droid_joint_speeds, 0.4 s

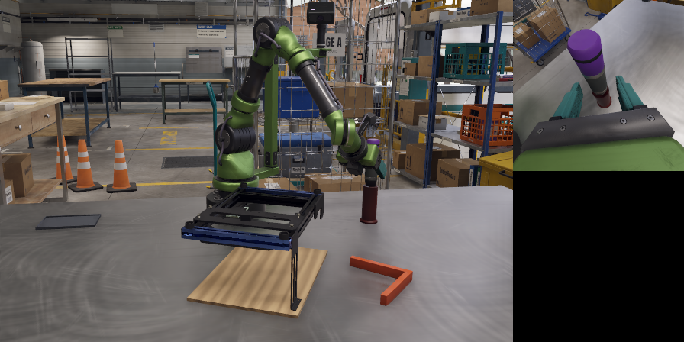R joints 10 22 2 119 35 82 18, 346 129 144, -4 82 -57, 100 5 0, 62. Camera 859 -1052 431, -58 78 -22, 80 60 0

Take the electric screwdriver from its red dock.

[-0.08, -0.01, 0.04, 0.02, 0.10, -0.09, 0.07, 0.34]
